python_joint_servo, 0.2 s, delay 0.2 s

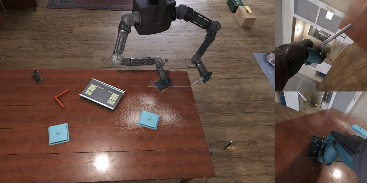R joints 35 33 -78 115 5 -72 93, 418 -3 -2, 2 28 -96, 100 -8 0, 2, tips 17 35 106, 18 59 107, 7 43 74, -10 40 66. L joints 64 58 -95 110 -15 -61 74, 617 277 122, 58 38 -72, -81 30 -50, 0, tips 36 -63 103, 20 -35 70, 5 -34 70, -9 -31 65. Torso joints 402. Base. Camera 1385 -774 1419, -53 28 -80, 36 93 8
right.servo_j([0.616, 0.581, -1.370, 2.015, 0.080, -1.264, 1.627])
right.gripper.move(0.002)
right.move_thumb(0.017, 0.035, 0.106)
right.move_index(0.018, 0.059, 0.107)
right.move_middle(0.007, 0.043, 0.074)
right.move_ring(-0.010, 0.040, 0.066)
left.servo_j([1.123, 1.011, -1.658, 1.926, -0.269, -1.063, 1.286])
left.gripper.move(0.000)
left.move_thumb(0.036, -0.063, 0.103)
left.move_index(0.020, -0.035, 0.070)
left.move_middle(0.005, -0.034, 0.070)
left.move_ring(-0.009, -0.031, 0.065)
torso.move(0.402)
base.move(0.000, 0.000, 0.000)

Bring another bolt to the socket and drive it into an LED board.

right.servo_j([0.614, 0.580, -1.372, 2.011, 0.078, -1.261, 1.628])
right.gripper.move(0.000)
right.move_thumb(0.017, 0.038, 0.107)
right.move_index(0.018, 0.055, 0.108)
right.move_middle(0.007, 0.043, 0.075)
left.servo_j([1.125, 1.013, -1.657, 1.929, -0.262, -1.061, 1.283])
left.move_thumb(0.035, -0.064, 0.102)
left.move_index(0.021, -0.044, 0.056)
left.move_middle(0.005, -0.047, 0.060)
left.move_ring(-0.011, -0.043, 0.053)
